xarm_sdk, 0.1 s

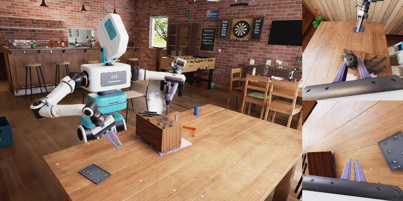R 506 -196 877, 24 48 -84, -33 -78 -53, 12. L 495 180 1085, 14 -56 -82, -97 -26 1, 34. Base. Camera 1385 -744 1457, -72 63 -30, 65 76 4
right.set_servo_cartesian([506.1, -196.5, 877.4, -147.7, -1.6, -23.7])
right.set_gripper_position(77)
left.set_servo_cartesian([495.2, 180.4, 1084.9, 179.6, -35.1, -74.7])
left.set_gripper_position(227)
base.move(0.0, 0.0, 0.0)

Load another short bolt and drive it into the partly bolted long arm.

right.set_servo_cartesian([508.7, -222.7, 862.0, -155.6, 3.9, -35.2])
left.set_servo_cartesian([494.5, 180.5, 1086.4, 179.6, -35.1, -74.7])
left.set_gripper_position(161)
base.move(-0.1, 0.0, 0.0)
